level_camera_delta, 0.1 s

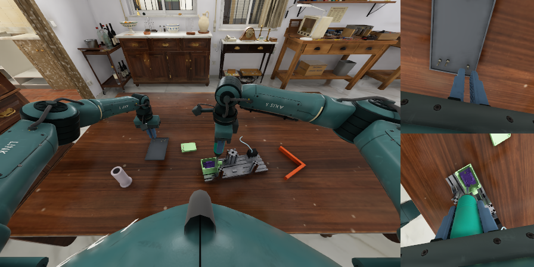R 70 372 311, -1 100 0, 10 0 100, 36. L -255 516 499, 1 100 0, -100 1 1, 11. Base. Head 0 45. Camera 559, 0 71 71, 100 0 0

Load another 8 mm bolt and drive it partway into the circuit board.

R500500499500500500464 L500500500
